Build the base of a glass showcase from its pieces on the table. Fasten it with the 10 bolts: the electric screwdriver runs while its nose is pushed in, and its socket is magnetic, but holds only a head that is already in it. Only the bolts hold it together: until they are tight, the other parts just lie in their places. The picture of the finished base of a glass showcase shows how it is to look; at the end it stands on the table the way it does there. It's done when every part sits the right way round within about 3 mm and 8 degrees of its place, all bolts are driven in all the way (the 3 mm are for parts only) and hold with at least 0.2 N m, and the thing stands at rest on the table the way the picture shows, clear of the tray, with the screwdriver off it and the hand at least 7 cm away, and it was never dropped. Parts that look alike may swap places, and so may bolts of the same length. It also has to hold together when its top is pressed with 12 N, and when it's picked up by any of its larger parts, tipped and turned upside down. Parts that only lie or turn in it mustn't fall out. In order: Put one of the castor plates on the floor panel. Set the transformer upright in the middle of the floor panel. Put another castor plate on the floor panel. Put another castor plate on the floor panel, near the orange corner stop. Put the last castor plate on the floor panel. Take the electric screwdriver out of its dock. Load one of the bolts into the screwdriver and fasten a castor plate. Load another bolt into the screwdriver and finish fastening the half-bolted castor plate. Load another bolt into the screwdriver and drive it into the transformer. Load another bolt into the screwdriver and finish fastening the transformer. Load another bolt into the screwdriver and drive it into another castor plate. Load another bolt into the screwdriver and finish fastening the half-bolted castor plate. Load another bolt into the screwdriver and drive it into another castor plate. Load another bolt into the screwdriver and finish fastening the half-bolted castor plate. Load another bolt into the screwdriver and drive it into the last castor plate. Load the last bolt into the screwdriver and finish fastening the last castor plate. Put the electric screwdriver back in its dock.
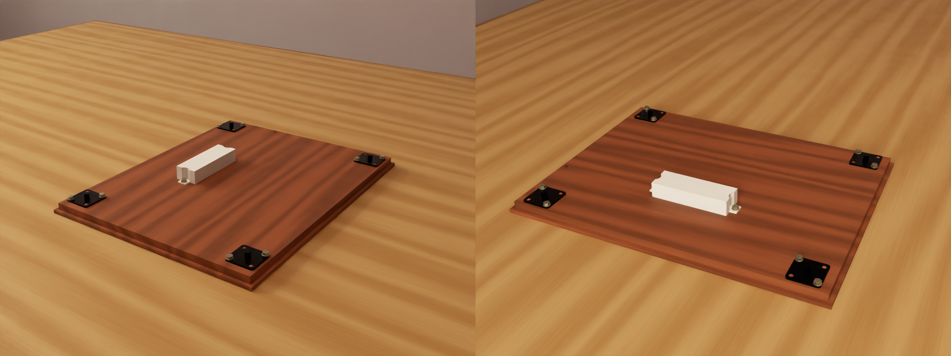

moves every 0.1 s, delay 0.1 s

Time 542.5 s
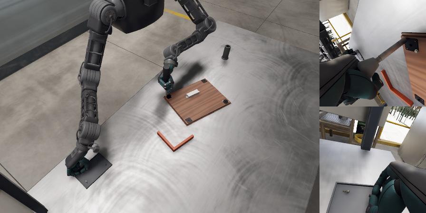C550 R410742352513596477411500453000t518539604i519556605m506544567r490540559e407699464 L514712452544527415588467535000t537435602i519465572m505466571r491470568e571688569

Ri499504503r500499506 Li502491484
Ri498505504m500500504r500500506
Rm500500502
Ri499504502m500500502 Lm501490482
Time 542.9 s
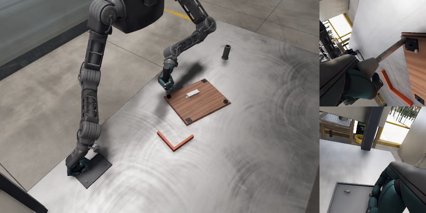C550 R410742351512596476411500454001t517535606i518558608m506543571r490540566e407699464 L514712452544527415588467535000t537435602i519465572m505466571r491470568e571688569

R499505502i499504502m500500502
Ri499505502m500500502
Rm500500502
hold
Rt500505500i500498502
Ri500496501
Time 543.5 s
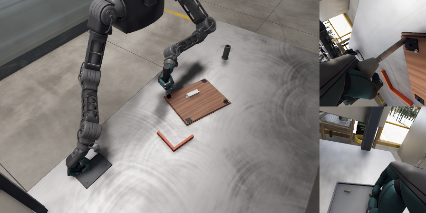C550 R410742352512596476411500454001t517534606i518558608m506543574r490540566e407699464 L514712452544527415588467535000t537435602i519465572m505466571r491470568e571688569

R498505502i500495500
Rt500502500i501495499 Lt497493496
Rt500503500
Rt500498500i500501500
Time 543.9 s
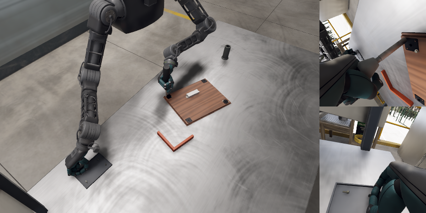C550 R410742352512596476411500454000t518540606i519553608m506543574r490540566e407699464 L514712451544527415588467535000t537435602i519465572m505466571r491470568e571688569

Rt500500499i500498499m500501500
R500503501t500503498i500496498m500500497r500500497
Ri501496498
Ri501496498m500500497r500500497
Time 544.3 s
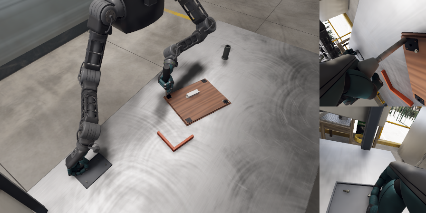C550 R410742352513596477411500454000t518539605i519552607m506543573r490540565e407699464 L514712452544527415588467535000t537435602i519465572m505466571r491470568e571688569

Rt501504498m500500497r500500497
R500500502m500500497
R500496501m500500497r500500497
R499493501m500500497r500500497
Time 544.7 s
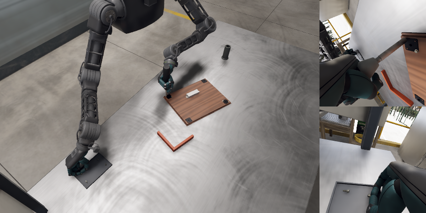C550 R410742352513596477411500453000t518539606i520552607m506543569r490540561e407699464 L514712452544527414588467535000t537435602i519465572m505466571r491470568e571688569

R499490500m500500497
R499489500m500500497r500501498 Li503491484
R499488500
R499492500m500501498r500501498
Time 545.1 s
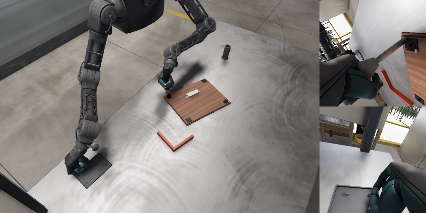C550 R410739352513596477411501454000t518539606i520552607m507543565r490541558e406699464 L514712452544527414588467535000t537435602i520465572m505466571r491470568e571688569

Rr500501499
Rm500501499
Rr499501499
hold
hold
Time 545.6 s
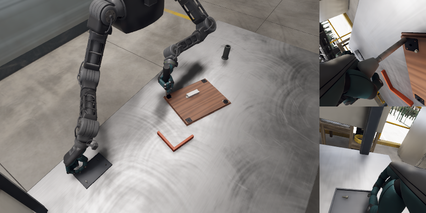C550 R410736352513596477411501453000t518539606i520552607m507545563r490543556e406698464 L514712452544527414588467535000t537435602i520465572m505466571r491470568e571688569

Li502491484
Rt500504498
hold
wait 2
Ri501495497
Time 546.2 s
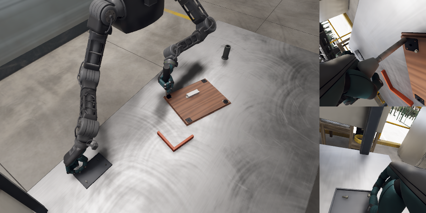C550 R410737352513596477411501453000t518539606i520552607m507545563r489543555e406698464 L514712452544527414588467535000t537435602i520465572m505466571r491470568e571688569

hold
hold
hold
hold
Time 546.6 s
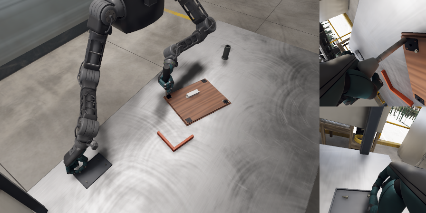C550 R410737352513596477411501453000t518539606i520552607m507545563r489543555e406698464 L514712452544527414588467535000t537435602i520465572m505466571r491470568e571688569

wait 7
Rt501504499
hold
R500500501
R501497502500499500500t501504498 L500505502
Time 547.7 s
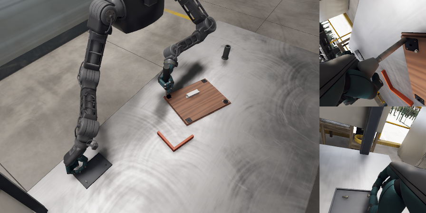C550 R410737352513596477411501453000t518540606i520552608m507545563r489543555e406698464 L514712452544527414588467535000t537435602i520465572m505466571r491470568e571688569

R502494503499497500500 L499504502
R508490507498493498500 L499503502
R515488513496489496500e488505518 L500501501
R525487518493483495500 L501500501499499501500
